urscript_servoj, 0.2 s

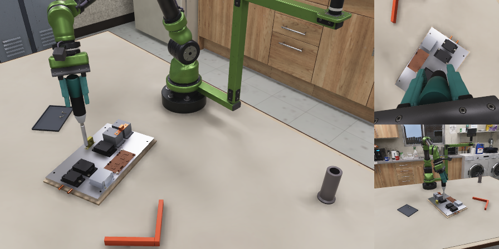R joints 11 16 15 92 -5 74 91, 447 77 231, 15 31 -94, 91 -42 0, 38. Camera 781 890 757, -54 -60 -59, -74 67 0
servoj([0.1951, 0.2876, 0.2643, 1.6085, -0.0928, 1.2951, 1.5877])
rq_move(152)

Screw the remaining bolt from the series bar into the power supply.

servoj([0.2261, 0.1214, 0.2624, 1.7710, -0.0481, 1.3136, 1.5388])
rq_move(255)
